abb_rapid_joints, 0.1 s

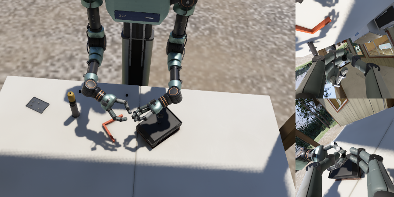R joints 2 -3 90 68 -64 49, 532 -25 980, 45 85 -28, 60 -52 -61, 24, tips 0 -21 145, 12 20 146, -12 20 146. L joints 1 -2 88 68 -61 158, 529 25 953, 47 -82 -32, 83 28 48, 8, tips 0 14 145, 12 -9 146, -12 -13 146. Torso joints 838. Base. Camera 1280 23 2164, -59 4 -81, -4 100 7
T_ROB_R: MoveAbsJ [1.6,-3.2,90.1,67.8,-64.0,49.1], vmax, fine, tool0;
T_ROB_R: g_MoveTo 23.9;
T_ROB_R: Set_thumb [0.0,-20.9,145.3];
T_ROB_R: Set_index [11.5,20.0,146.2];
T_ROB_R: Set_middle [-11.5,20.0,146.2];
T_ROB_L: MoveAbsJ [0.6,-2.3,87.7,67.7,-61.4,158.2], vmax, fine, tool0;
T_ROB_L: g_MoveTo 7.7;
T_ROB_L: Set_thumb [0.0,13.7,144.9];
T_ROB_L: Set_index [11.5,-9.4,145.7];
T_ROB_L: Set_middle [-11.5,-12.9,146.4];
Set_torso [837.7];
Set_base [0.0,0.0,0.0];

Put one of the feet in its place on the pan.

T_ROB_R: MoveAbsJ [1.5,-3.6,90.3,67.3,-64.1,49.3], vmax, fine, tool0;
T_ROB_R: g_MoveTo 24.7;
T_ROB_R: Set_thumb [0.0,-21.5,145.4];
T_ROB_R: Set_index [11.5,20.5,146.3];
T_ROB_R: Set_middle [-11.5,20.5,146.3];
T_ROB_L: MoveAbsJ [0.6,-2.0,87.6,68.1,-61.4,158.1], vmax, fine, tool0;
T_ROB_L: g_MoveTo 0.0;
T_ROB_L: Set_thumb [0.0,10.9,144.2];
T_ROB_L: Set_index [11.5,-10.1,145.8];
T_ROB_L: Set_middle [-11.5,-7.7,144.7];
Set_base [0.0,40.9,0.0];
